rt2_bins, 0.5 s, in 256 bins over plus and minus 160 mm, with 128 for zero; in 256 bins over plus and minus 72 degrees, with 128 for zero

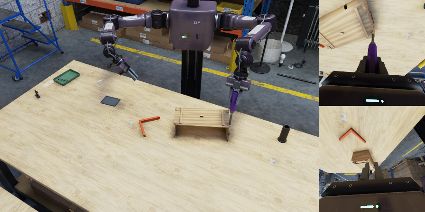R 484 -291 263, 5 65 -76, -100 8 0, 14. L 655 267 285, 35 -12 -93, 34 94 0, 28. Base. Camera 1763 127 1189, -74 -16 -65, -18 98 -4

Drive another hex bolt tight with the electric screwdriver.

0 128 128 128 128 128 128 222 106 120 133 134 113 127 255 128 128 128
